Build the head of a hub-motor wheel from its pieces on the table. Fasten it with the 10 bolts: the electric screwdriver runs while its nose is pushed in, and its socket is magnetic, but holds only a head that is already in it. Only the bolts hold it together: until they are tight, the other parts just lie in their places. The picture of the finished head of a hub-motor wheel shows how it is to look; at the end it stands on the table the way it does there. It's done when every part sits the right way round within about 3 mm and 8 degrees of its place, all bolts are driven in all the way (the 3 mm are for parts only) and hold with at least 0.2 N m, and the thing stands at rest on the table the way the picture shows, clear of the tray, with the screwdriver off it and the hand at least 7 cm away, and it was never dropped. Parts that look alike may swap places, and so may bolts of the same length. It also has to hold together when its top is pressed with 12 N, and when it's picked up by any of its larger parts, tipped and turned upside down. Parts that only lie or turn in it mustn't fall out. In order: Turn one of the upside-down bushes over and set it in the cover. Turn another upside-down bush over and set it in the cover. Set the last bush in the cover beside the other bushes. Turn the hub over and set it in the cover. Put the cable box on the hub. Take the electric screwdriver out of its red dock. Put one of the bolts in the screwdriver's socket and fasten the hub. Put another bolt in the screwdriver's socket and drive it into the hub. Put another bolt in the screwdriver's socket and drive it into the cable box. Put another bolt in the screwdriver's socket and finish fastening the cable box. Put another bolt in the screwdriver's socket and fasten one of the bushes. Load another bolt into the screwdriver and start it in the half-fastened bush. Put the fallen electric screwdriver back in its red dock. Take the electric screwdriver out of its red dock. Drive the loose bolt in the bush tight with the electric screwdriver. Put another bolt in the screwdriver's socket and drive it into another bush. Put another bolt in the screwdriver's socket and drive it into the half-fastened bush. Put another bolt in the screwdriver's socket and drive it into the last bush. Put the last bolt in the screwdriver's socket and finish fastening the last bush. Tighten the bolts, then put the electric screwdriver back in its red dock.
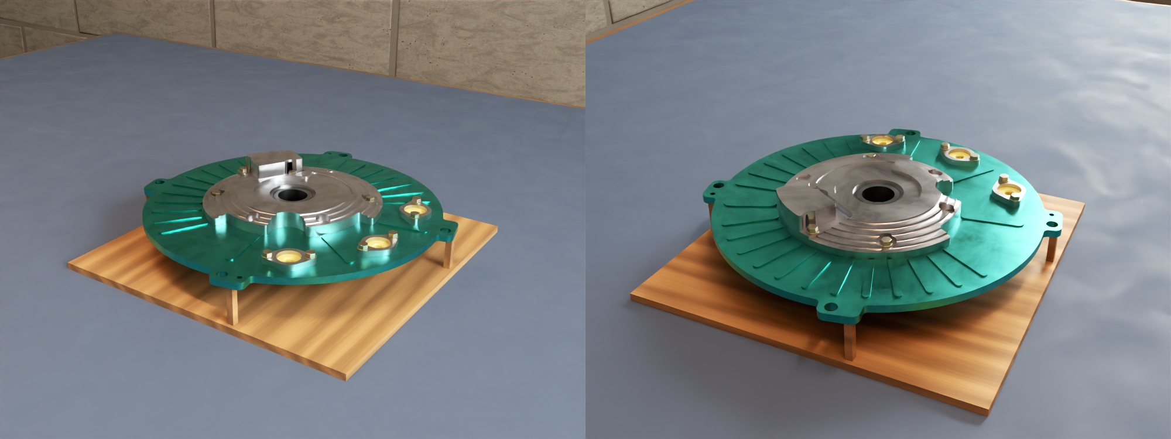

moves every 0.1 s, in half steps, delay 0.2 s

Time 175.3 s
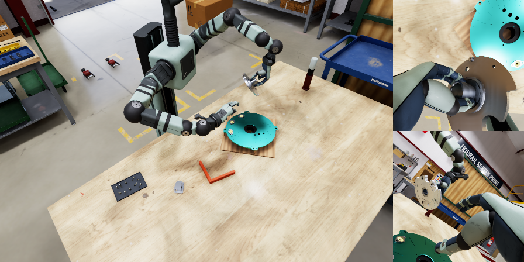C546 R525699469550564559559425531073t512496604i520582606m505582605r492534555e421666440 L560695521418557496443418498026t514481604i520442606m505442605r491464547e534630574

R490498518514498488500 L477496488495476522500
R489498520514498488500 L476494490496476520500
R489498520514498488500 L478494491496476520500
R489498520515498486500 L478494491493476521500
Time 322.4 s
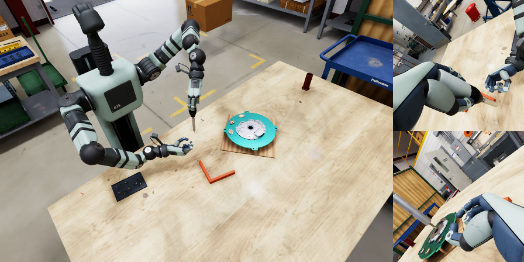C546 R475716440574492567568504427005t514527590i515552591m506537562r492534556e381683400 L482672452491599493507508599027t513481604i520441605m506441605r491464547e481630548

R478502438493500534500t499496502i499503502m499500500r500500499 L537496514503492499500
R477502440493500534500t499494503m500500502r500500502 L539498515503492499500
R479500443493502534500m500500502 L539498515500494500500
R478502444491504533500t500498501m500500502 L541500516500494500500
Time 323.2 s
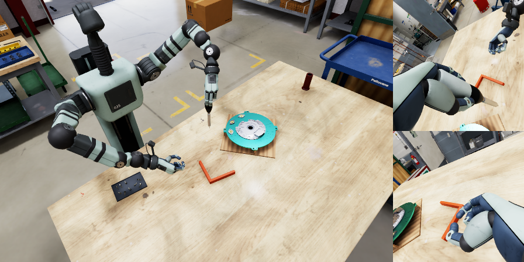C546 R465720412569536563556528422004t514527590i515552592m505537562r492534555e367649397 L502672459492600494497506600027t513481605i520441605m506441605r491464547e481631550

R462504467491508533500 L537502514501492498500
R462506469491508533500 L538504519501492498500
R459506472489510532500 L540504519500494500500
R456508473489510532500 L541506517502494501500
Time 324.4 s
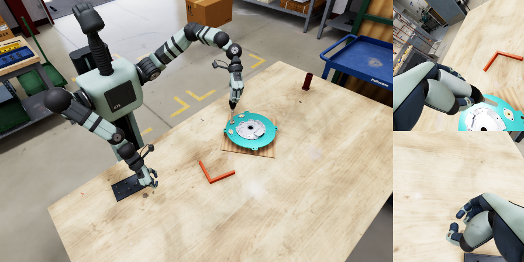C546 R436728395536587533509532406004t514527590i515552592m505537562r492534555e371625415 L530679469493600495481504598027t513481605i520441605m506441605r491464547e484634547

R439516499485516527500 L524528510500494500500
R437518505486516525500 L519526506
R434520508484516524500 L511522504501498498500
R433520512484516524500 L504518501
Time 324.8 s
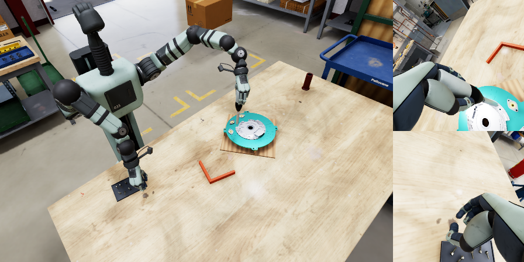C546 R425731394523595521494523403004t514527590i515552592m505537562r492534555e376623420 L535685471492600495477503597027t513481605i520441605m506441605r491464547e486637547

R436526515484516522500 L500512500500498500500
R440530516485514520500 L498506499
R448532512488512517500
R458530507490508511500
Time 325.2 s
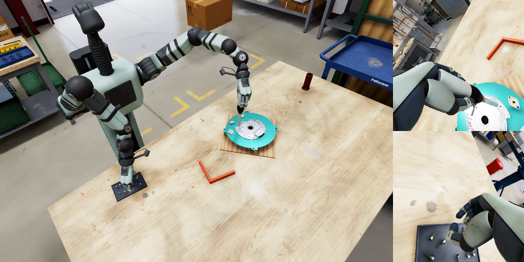C546 R409738396506600506478507403004t514527590i515552592m505537562r492534555e387625428 L537690471493600495476503597027t513481605i520441605m506441605r491464547e487640546

R471524505494506506500
R484514503
R493506502499500502500
hold
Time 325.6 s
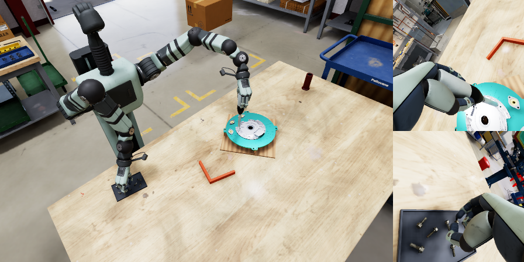C546 R403743397500600501473501404004t514527590i515552592m505537562r492534555e392630429 L537690471493600495476503597027t513481605i520441605m506441605r491464547e487640546

Lt502471489
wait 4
R496498501
hold
hold
hold
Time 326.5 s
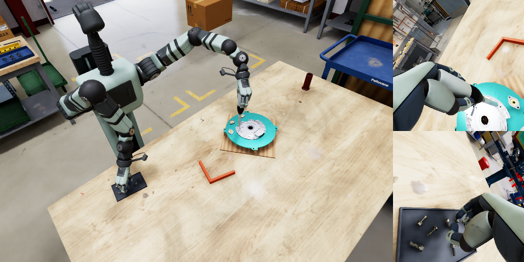C546 R402743397500600501473501404004t514527590i515552592m505537562r492534555e393630429 L537690471493600495476503597027t513481604i520441605m506441605r491464547e487640546

hold
hold
hold
Li499510498
hold
hold
Lm498517493
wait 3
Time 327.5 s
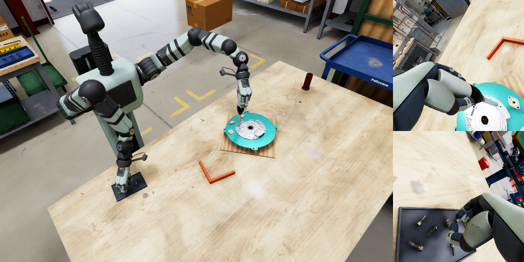C546 R402743397500600501473501404004t514527590i515552592m505537562r492534555e393630429 L537690471493600495476503597027t513481604i521441605m506441605r491464547e487640546

hold
hold
hold
hold
Lt501472490
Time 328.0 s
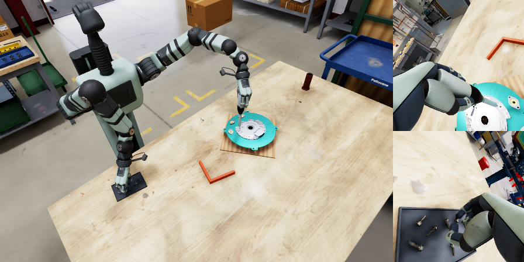C546 R402743397500600501473501404004t514527590i515552592m505537562r492534555e393630429 L537690471493600495476503597027t513480604i521441605m504441605r491464547e487640546

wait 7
Li498511497
hold
L496500501
L493504502
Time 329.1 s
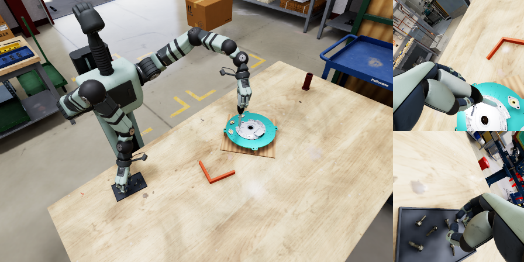C546 R402743397500600501473501404004t514527590i515552592m505537562r492534555e393630429 L537690471493600495476503597027t513480604i520441605m504441605r491464547e487640546

L493508502
L496508501
L496510501
L497508501
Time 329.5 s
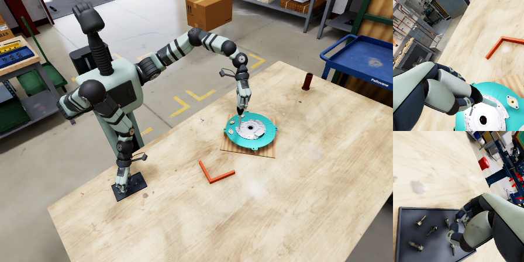C546 R402743397500600501473501404004t514527590i515552592m505537562r492534555e393630429 L537692471493600495476503597027t513480604i520441605m504441605r491464547e487640547

L497504501
L496502499
L496500499
Lt501472490
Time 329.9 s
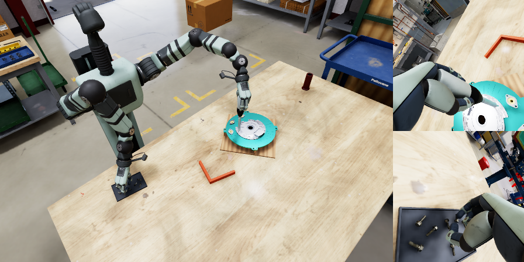C546 R402743397500600501473501404004t514527590i515552592m505537562r492534555e393630429 L537694471493600495476503597027t513480604i520441605m504441605r491464547e488642548

hold
hold
hold
hold
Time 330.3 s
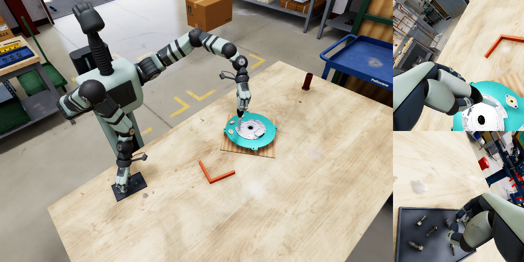C546 R402743397500600501473501404004t514527590i515552592m505537562r492534555e393630429 L537695471493600495476503597027t512480604i520441605m504441605r491464547e488642547

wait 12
Lm501516493
hold
hold
hold
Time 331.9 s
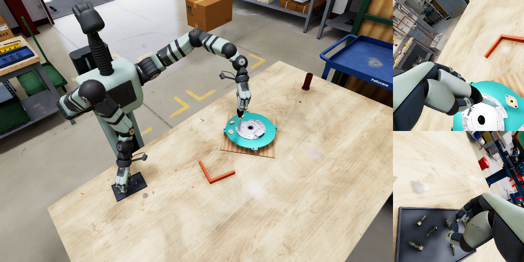C546 R402743397500600501473501404004t514527590i515552592m505537562r492534555e393630429 L537695471493600495476503597027t512480604i520441605m505441605r491464547e488642547

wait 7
Lt503472489
hold
hold
Li498511497
Lt503472490
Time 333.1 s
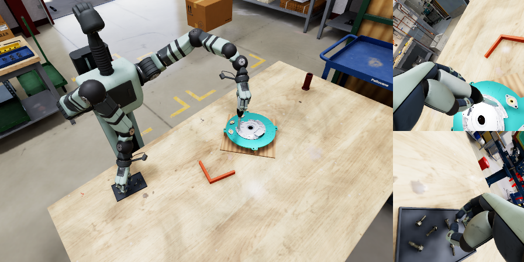C546 R402743397500600501473501404004t514527590i515552592m505537562r492534555e393630429 L537695471493600495476503597027t512481604i520441605m506441605r491464547e488642547

hold
hold
hold
L497498503
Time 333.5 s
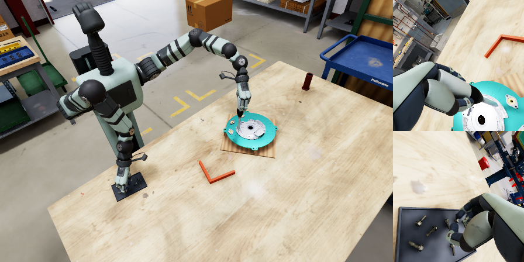C546 R402743397500600501473501404004t514527590i515552592m505537562r492534555e393630429 L537695471493600495476503597027t512481604i520441605m506441605r491464547e488642547

L497500503
L497500501
L498500499
hold
L496498499
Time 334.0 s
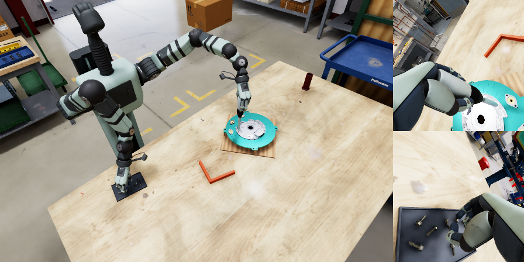C546 R402743397500600501473501404004t514527590i515552592m505537562r492534555e393630429 L537695471493600495476503597027t512481604i520441605m506441605r491464547e488642548

hold
hold
hold
Lt503471490
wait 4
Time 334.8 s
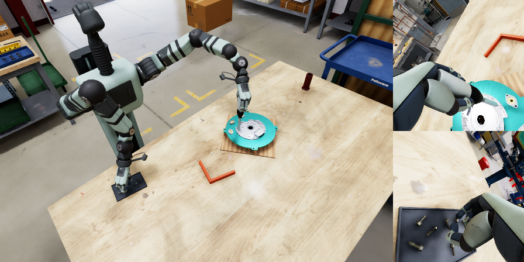C546 R402743397500600501473501404004t514527590i515552592m505537562r492534555e393630429 L537696471493600495476503597027t513481604i520441605m506441605r491464547e488642547

hold
Lt503471489
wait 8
Lt504471489
hold
hold
Lt502471489
hold
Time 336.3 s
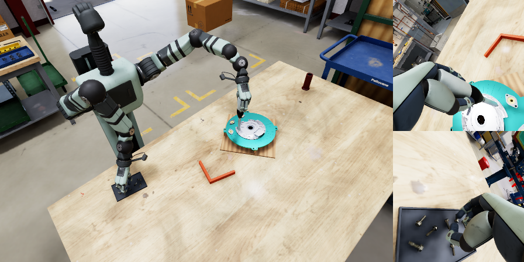C546 R402743397500600501473501404004t514527590i515552592m505537562r492534555e393630429 L537696471493600495476503597027t514481604i520441605m506441605r491464547e488642547

hold
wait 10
Lt501472489
L497498501t500477493i499508498m499513495
L497502501t500481495i499506499m499511497
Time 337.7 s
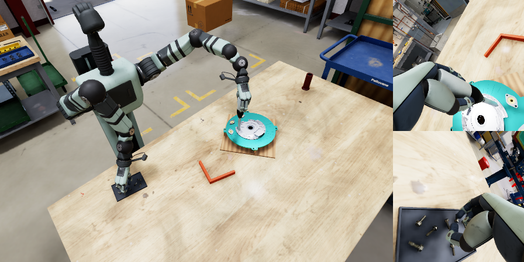C546 R402743397500600501473501404004t514527590i515552592m505537562r492534555e393630429 L537696471493600495476503597027t514481604i520441605m506441605r491464547e488642547

L496506501t500484496i499504499m499509497
L496508501t500486497i499503499
L496508501t500488497i499503499m500508497
L496508501t500489497i499502499
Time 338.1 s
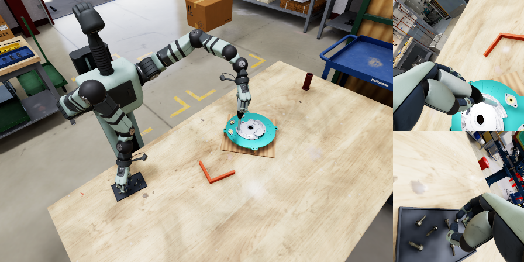C546 R402743397500600501473501404004t514527590i515552592m505537562r492534555e393630429 L537698471493600495476503597028t513481605i520440605m505441605r491464547e488643548

L497510503t500490498m500507498
Li500502500
R500500500 Lt500491498m500506498
L497506501i500501500
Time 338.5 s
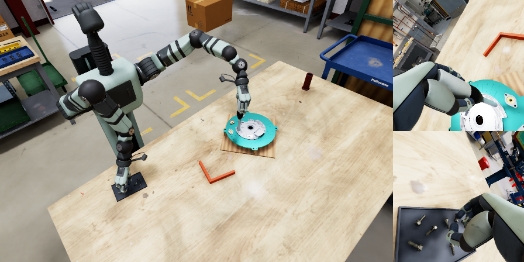C546 R402743397500600501473501404004t514527590i515552592m505537562r492534555e393630429 L537699471493600495476503597029t513482604i520440605m505441605r491464547e489644548

hold
hold
hold
L497508503t500494499m500504499
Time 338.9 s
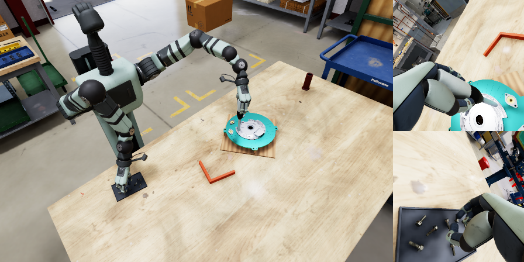C546 R402743397500600501473501404004t514527590i515552592m505537562r492534555e393631429 L537699471493600495476503597029t513482604i520440605m505441605r491464547e489644548

Lt500499500i500501500m500501500
Lt500501500i500499500m500499500
hold
Lt500501500i500498500m500499500
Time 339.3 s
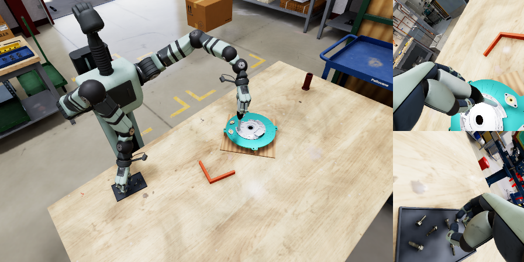C546 R402743397500600501473501404004t514527590i515552592m505537562r492534555e393631429 L537699471493600495476504597030t513483604i520440605m505440605r491464547e489644548

Lt500501500m500499500
Lt500502500i500497500m500498500
hold
Li500498500
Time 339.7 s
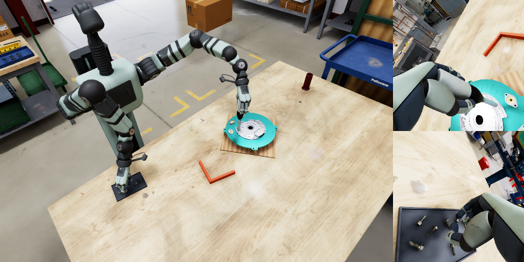C546 R402743397500600501473501404004t514527590i515552592m505537562r492534555e393631429 L537699471493600495476504597033t513484604i520438605m505439605r491464547e489644548

hold
Lt500497500i500502500m500503500r500502509
Lt500495500i500504500m500505500
Lt500495500i500504500m500505500
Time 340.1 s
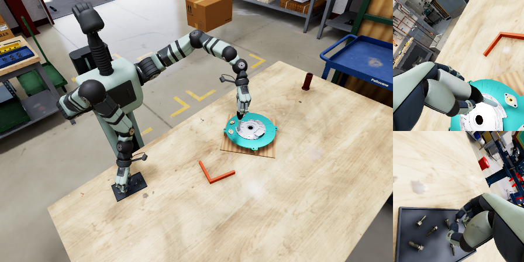C546 R402743397500600501473501404004t514527590i515552592m505537562r492534555e393631429 L537699471493600495476504597035t513485604i520436605m505438605r492465549e489644548

Lt499500500i500504500m500500499r500500502
Lt500498499i499500500m500502499
L497508501t501485497i499505500m500508498r500500498
Lt502473492i499511498m499514496
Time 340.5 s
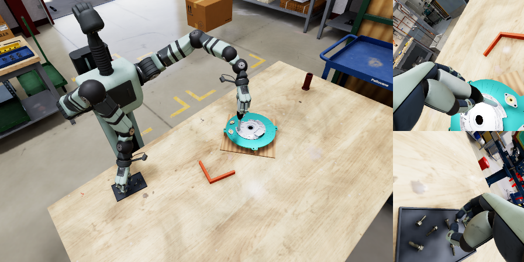C546 R402743397500600501473501404004t514527590i515552592m505537562r492534555e393631429 L537699471493600495476504597031t513483605i520440605m505439605r492466556e489644548

L497508503t503468488i499515496m499516494r500500497
hold
L497510503t503468487i498515495m500517493r500500498
Lr500500498
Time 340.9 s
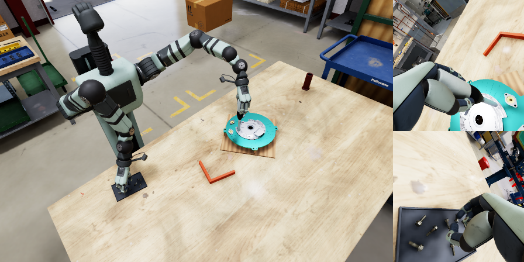C546 R402743397500600501473501404004t514527590i515552592m505537562r492534555e393631429 L537699471493600495476503597027t513481604i520441605m505441605r492466553e489644548

Lr500500498
Lr500500498
L496510501r500500498
Lr500499498
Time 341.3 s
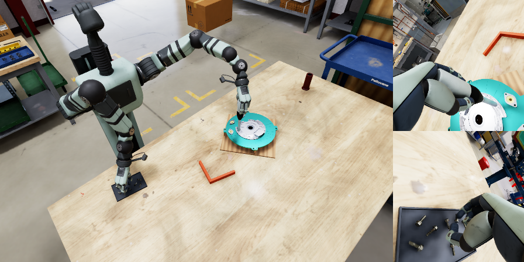C546 R402743397500600501473501404004t514527590i515552592m505537562r492534555e393631429 L537700471493600495476503597026t513480604i521441605m505441605r492466551e489644548

Lr500499498
hold
Lr500499499
L497510503r500499499
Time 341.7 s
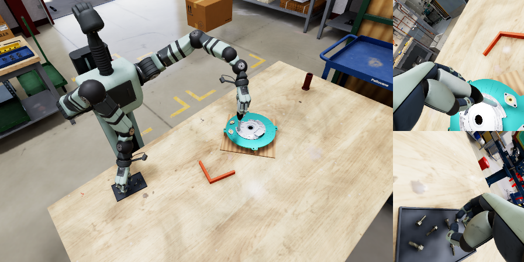C546 R402743397500600501473501404004t514527590i515552592m505537562r492534555e393631429 L537700471493600495476503597026t513481604i520441605m505441605r492465548e489644548

Lm499517494
hold
hold
L497510501
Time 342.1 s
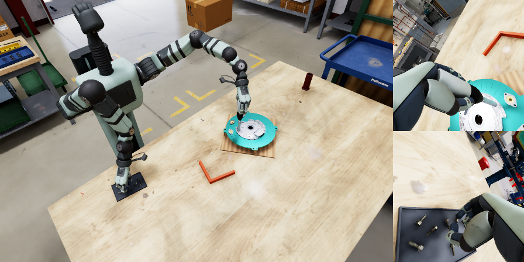C546 R402743397500600501473501404004t514527590i515552592m505537562r492534555e393631429 L537700471493600495476503597026t513480604i520441605m504441605r492464547e489644548

Lt502468487
hold
hold
L497510503
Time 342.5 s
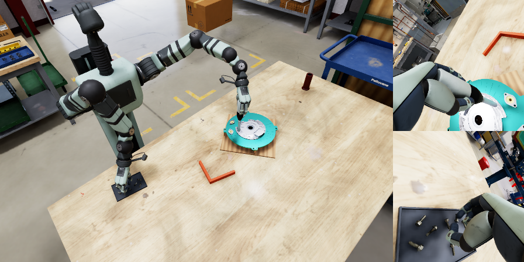C546 R402743397500600501473501404004t514527590i515552592m505537562r492534555e393631429 L537700471493600495476503597026t513481604i520441605m504442605r492464547e489644548

hold
hold
hold
hold
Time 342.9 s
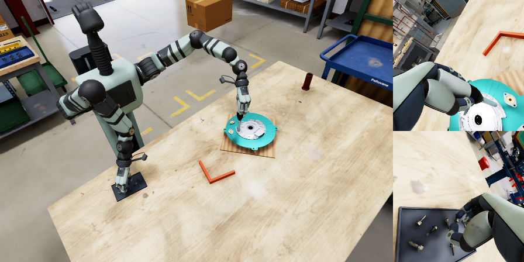C546 R402743397500600501473501404004t514527590i515552592m505537562r492534555e393631429 L537700471493600495476503597026t513481604i520441605m504442605r492464547e489644548

L497510503
hold
Lt501468487
L497510501
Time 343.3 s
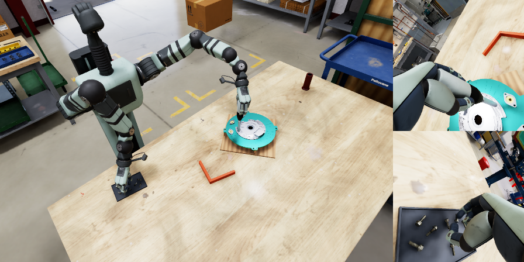C546 R402743397500600501473501404004t514527590i515552592m505537562r492534555e393631429 L537700471493600495476504597026t513481604i520441605m504442605r492464547e489644548

hold
Lt491469487i498517495m502513494
hold
Li498515496
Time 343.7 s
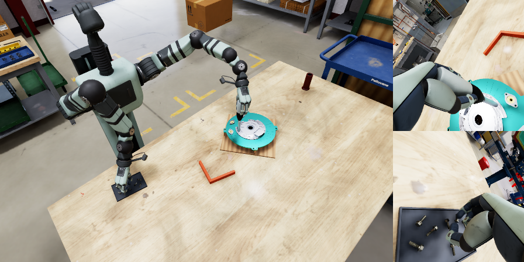C546 R402743397500600501473501404004t514527590i515552592m505537562r492534555e393631429 L537701471493600494476504597026t517481604i520441605m504443605r492464547e489645548

hold
Lt501468488
L497508503i499514496
L497502503t501469489i499513496
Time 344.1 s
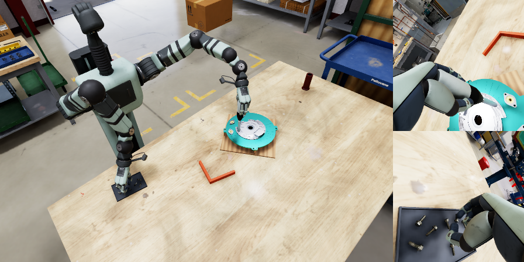C546 R402743397500600501473501404004t514527590i515552592m505537562r492534555e393631429 L537701471493600495476503597027t511481604i520442605m506441606r492464547e489645548

L497494503t501470489
L497484503
L496476501t502470489
L494470500t503470489
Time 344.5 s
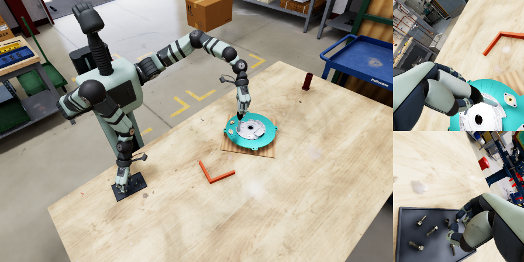C546 R402743397500600501473501404004t514527590i515552592m505537562r492534555e393631429 L537700471493600495476503597027t511481604i521442605m506441606r492464547e489644548

L493474502
L493486502t504470489
hold
L498496499t505470489
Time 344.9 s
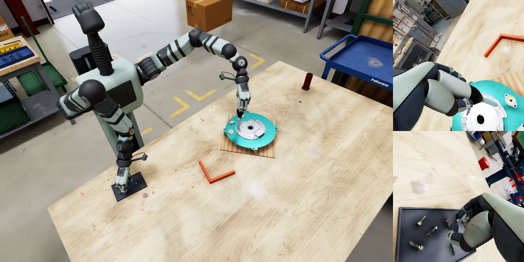C546 R402743397500600501473501404004t514527590i515552592m505537562r492534555e393630429 L537695471493600495476503597027t510481604i521442605m506441606r492464547e488642548

hold
hold
hold
hold
